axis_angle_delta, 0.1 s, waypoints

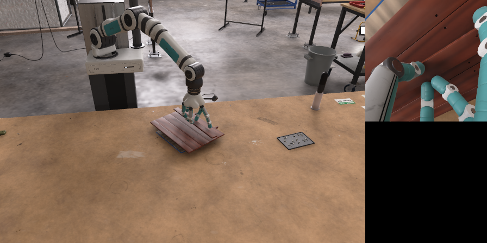R 594 439 88, 0 0 -100, 47 -88 0, 17, tips 0 -17 147, 89 -29 145, 8 14 146, -8 14 146, -88 -29 145. Base. Camera 1743 229 864, -82 11 -56, 14 99 0

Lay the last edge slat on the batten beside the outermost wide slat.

position: -1.6 6.8 -0.1; rotation: 0.01 0.04 1.00 2.1; gripper: 0.2; thumb: 0.0 0.7 -0.3; index: 0.0 0.0 0.0; middle: -0.2 -0.7 -0.3; ring: 0.1 -0.5 -0.2; little: -0.1 0.0 0.0
base: 0.0 0.0 0.0
